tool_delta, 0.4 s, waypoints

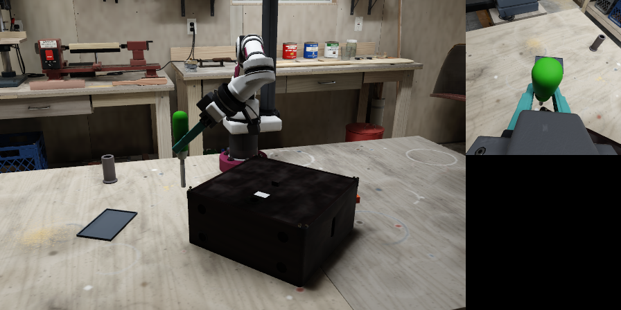R -116 298 889, -69 70 19, 26 -1 97, 29. Camera 553, 0 34 94, 100 0 0

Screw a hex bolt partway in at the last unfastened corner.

R503501497500501500471
